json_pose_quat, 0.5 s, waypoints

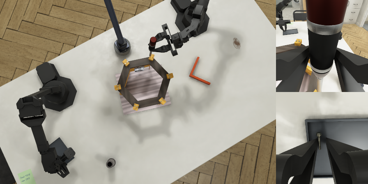R 430 -620 15, 0 0 -100, -98 -20 0, 11. L 189 75 343, -20 -93 -29, -98 21 0, 30. Camera 515 -192 1414, -16 10 -98, 50 87 0
{"right": {"position": [0.430, -0.620, 0.015], "rotation": [0.000, 0.774, -0.634, -0.002], "gripper": 0.011}, "left": {"position": [0.189, 0.075, 0.343], "rotation": [0.461, 0.505, -0.626, 0.374], "gripper": 0.030}}

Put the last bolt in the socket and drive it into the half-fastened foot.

{"right": {"position": [0.431, -0.620, 0.015], "rotation": [-0.001, 0.774, -0.634, 0.000], "gripper": 0.006}, "left": {"rotation": [0.462, 0.507, -0.624, 0.374], "gripper": 0.025}}
